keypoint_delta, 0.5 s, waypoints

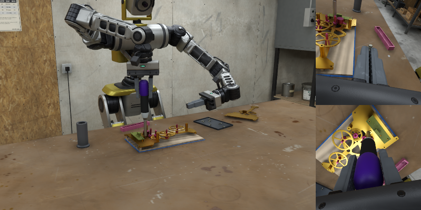R -50 262 1147, 2 100 1, -100 2 3, 35. L 132 354 1333, -93 21 -31, -31 0 95, 2. Base. Camera 450, 0 25 97, 100 1 0

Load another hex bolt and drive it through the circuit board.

R500505500486500500506498500 L500500500498500504501500495 B500500500
